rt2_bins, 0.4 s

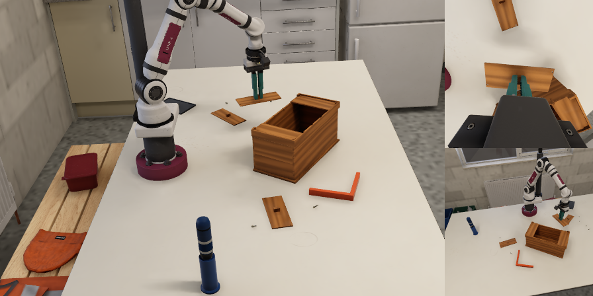R 329 200 160, 1 1 -100, 95 31 1, 7. Camera 363 -1603 975, -8 87 -49, 100 5 -8

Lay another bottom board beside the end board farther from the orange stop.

0 165 104 183 128 129 79 254
